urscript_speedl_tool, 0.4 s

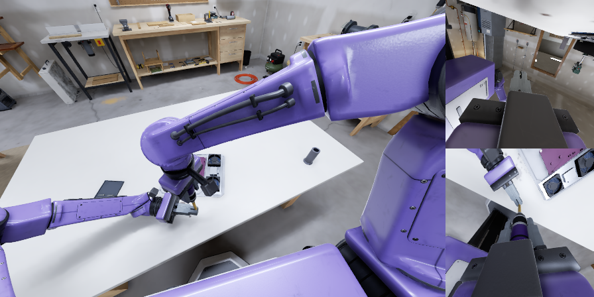R -94 399 183, 0 100 0, 45 0 89, 32. L -103 558 185, 99 0 -11, 11 0 99, 2. Base. Camera 659, 0 75 66, 100 0 0

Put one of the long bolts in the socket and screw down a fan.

speedl(in_tool([0.000, 0.000, 0.000, 0.00, 0.00, 0.00]), a=5) # right
rq_move(255) # right
speedl(in_tool([-0.025, 0.001, 0.000, 0.00, 0.00, 0.00]), a=5) # left
rq_move(240) # left
set_base([0.000, 0.000, 0.000])
